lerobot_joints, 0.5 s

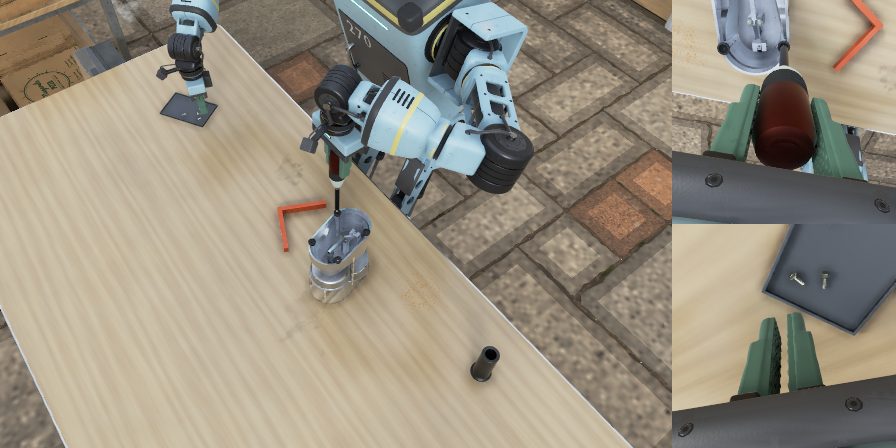R joints 84 62 -96 98 -99 63 57, 434 -355 56, 0 11 -99, -34 -93 -10, 7. L joints 121 56 -87 118 104 -99 63, 398 254 363, 0 0 -100, -1 -100 0, 37. Torso joints 480. Base. Camera 878 887 1327, -33 -44 -83, -80 60 0
{"right_j1.pos": 84.4, "right_j2.pos": 62.5, "right_j3.pos": -95.9, "right_j4.pos": 98.4, "right_j5.pos": -99.2, "right_j6.pos": 62.9, "right_j7.pos": 57.0, "right_grip.pos": 7, "left_j1.pos": 121.0, "left_j2.pos": 56.2, "left_j3.pos": -87.3, "left_j4.pos": 118.3, "left_j5.pos": 104.4, "left_j6.pos": -99.1, "left_j7.pos": 63.2, "left_grip.pos": 33, "t1.pos": 479.8, "forward.pos": 0.0, "left.pos": 0.0, "turn_left.pos": 0.0}

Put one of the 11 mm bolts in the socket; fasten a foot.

{"right_j1.pos": 83.8, "right_j2.pos": 62.9, "right_j3.pos": -96.9, "right_j4.pos": 97.3, "right_j5.pos": -104.5, "right_j6.pos": 65.4, "right_j7.pos": 67.2, "right_grip.pos": 8, "left_j1.pos": 121.0, "left_j2.pos": 56.1, "left_j3.pos": -87.3, "left_j4.pos": 118.2, "left_j5.pos": 104.5, "left_j6.pos": -99.2, "left_j7.pos": 63.2, "left_grip.pos": 24, "t1.pos": 479.9, "forward.pos": 0.0, "left.pos": 0.1, "turn_left.pos": 0.0}
